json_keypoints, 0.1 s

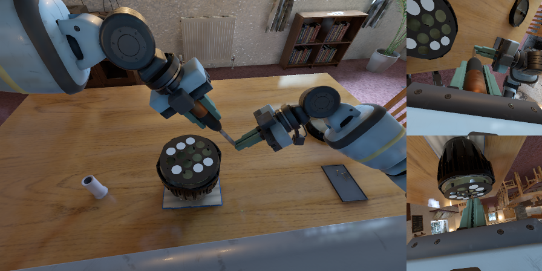R 427 -145 250, -1 77 -63, -100 0 0, 2. L 427 -55 362, 1 -57 -82, 0 -82 57, 31. Base. Camera 147 -10 628, 65 -8 -75, -12 -99 0
{"right": {"points": [428.1, -237.7, 326.3, 438.4, -144.8, 250.3, 416.5, -144.9, 250.4]}, "left": {"points": [426.1, 13.2, 459.9, 426.8, -76.3, 376.1, 426.6, -34.7, 347.0]}, "base": [0.0, 0.0, 0.000]}

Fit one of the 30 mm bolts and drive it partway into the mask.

{"right": {"points": [427.0, -237.9, 326.4, 436.5, -144.8, 250.6, 416.3, -144.9, 250.7]}, "left": {"points": [425.6, 13.0, 459.9, 426.0, -64.4, 367.6, 425.9, -47.2, 355.6]}, "base": [0.2, 0.0, 0.000]}
